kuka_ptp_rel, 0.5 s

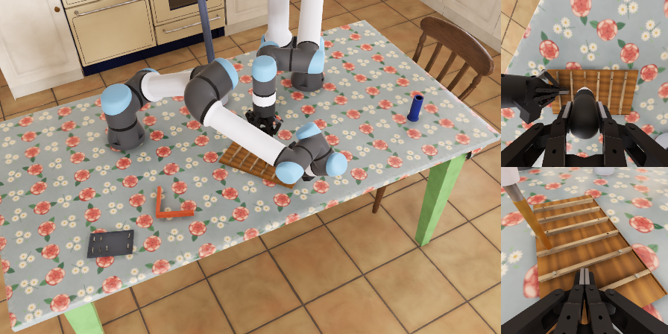R joints 32 64 40 54 79 9, 514 75 792, -73 -24 -64, -31 95 0, 0. L joints 33 14 96 111 91 -19, 474 -2 961, 2 0 -100, -79 -62 -1, 36. Camera 1603 -565 2151, -62 28 -73, 42 91 -1

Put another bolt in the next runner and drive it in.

L: PTP_REL {A1 -0.11, A2 -0.10, A3 0.14, A4 0.05, A5 0.00, A6 -0.11}
L: GRIP(26.4)
